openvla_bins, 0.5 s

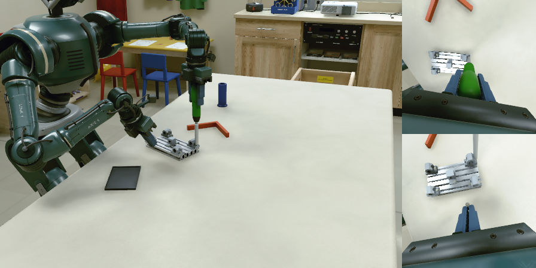R -164 26 1457, 39 62 68, 74 23 -63, 3. L -16 -116 1493, 0 92 39, 62 31 -72, 36. Base. Camera 682, -1 -92 -39

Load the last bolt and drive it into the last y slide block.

150 97 177 185 143 84 0 128 129 128 128 128 128 61 128 128 128
